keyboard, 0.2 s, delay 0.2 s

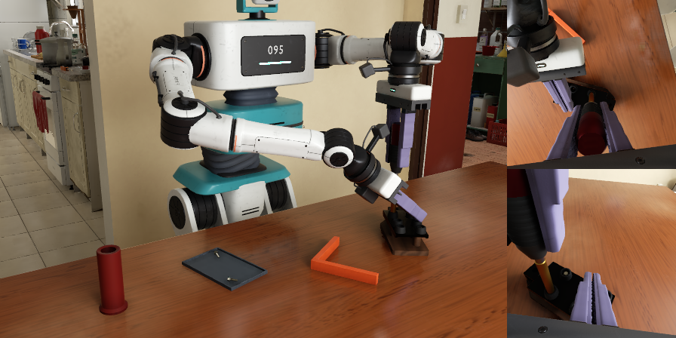R 351 405 1018, 73 63 26, 34 0 -94, 2. L 313 300 1073, 0 100 0, -35 0 94, 32. Base. Camera 480, 0 29 96, 100 0 0

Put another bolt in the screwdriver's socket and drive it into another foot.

R> z4 L> f2 x10
